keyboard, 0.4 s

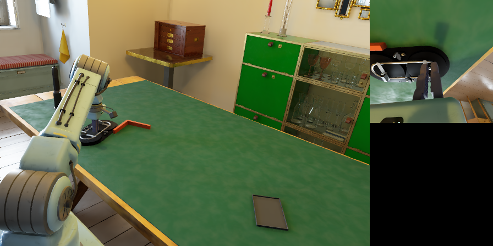R -336 571 1117, 1 100 -1, -13 -1 -99, 6. Base. Camera 640, 3 42 91, 100 -8 0

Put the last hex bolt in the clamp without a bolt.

> a29 f6 w26 i2 e8 j11 x6
